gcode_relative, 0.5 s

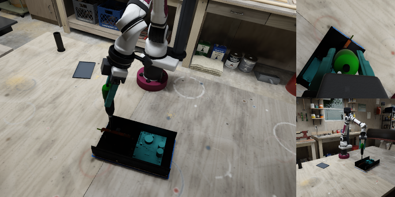R 417 -20 1006, 18 -24 -95, -81 -59 0, 37. Camera 760 214 1432, -67 -20 -72, -36 93 8

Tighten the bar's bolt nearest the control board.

G91 G1 X-2.8 Y24.1 Z-2.3 A0.0 B0.0 C0.0 S20.3
